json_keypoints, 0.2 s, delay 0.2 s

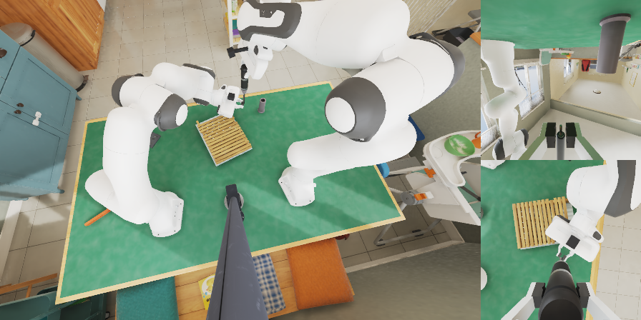R 508 -159 363, -5 40 -91, 99 13 1, 36. L 514 -150 142, -42 -90 -7, 91 -42 0, 11. Camera -105 -12 887, 35 -7 -93, -21 -98 0
{"right": {"points": [514.0, -207.6, 473.1, 480.6, -162.9, 363.2, 536.0, -155.7, 363.5]}, "left": {"points": [565.1, -41.8, 150.8, 528.5, -156.9, 142.0, 500.4, -143.7, 142.1]}}

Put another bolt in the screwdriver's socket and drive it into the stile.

{"right": {"points": [514.0, -207.8, 483.1, 498.4, -160.8, 373.3, 518.2, -158.2, 373.5]}, "left": {"points": [566.0, -41.9, 150.5, 530.5, -157.4, 141.5, 500.3, -143.3, 141.6]}}
